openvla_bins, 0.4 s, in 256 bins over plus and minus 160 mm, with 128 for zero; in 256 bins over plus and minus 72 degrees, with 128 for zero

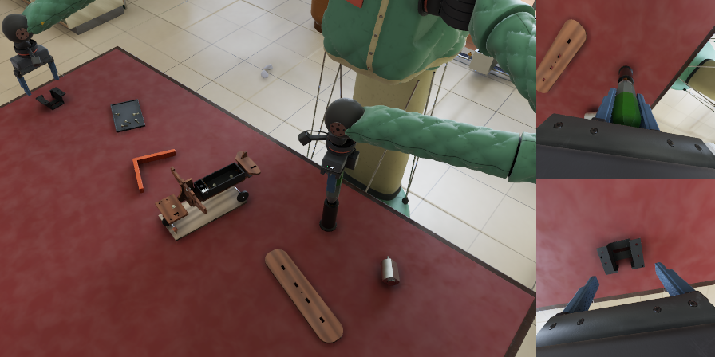R -774 -325 1606, 0 67 74, -63 58 -52, 99. L 165 8 1174, -1 67 74, 43 -67 61, 33. Camera 1057, 0 -67 -74

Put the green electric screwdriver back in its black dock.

128 128 128 128 128 128 230 128 133 134 128 128 128 46
